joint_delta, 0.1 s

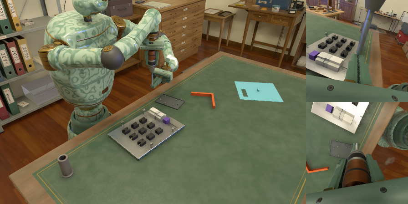R joints 110 2 -74 90 -132 135 109, 437 51 277, 0 -1 -100, -93 -36 0, 38. L joints 70 55 -82 108 -39 45 -107, 437 62 137, -8 -98 -19, -100 8 0, 2. Torso joints 236. Base. Camera 930 -903 775, -38 73 -57, 89 45 -1

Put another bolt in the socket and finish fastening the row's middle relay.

R501501501500501501499490 L499499500500500499500515
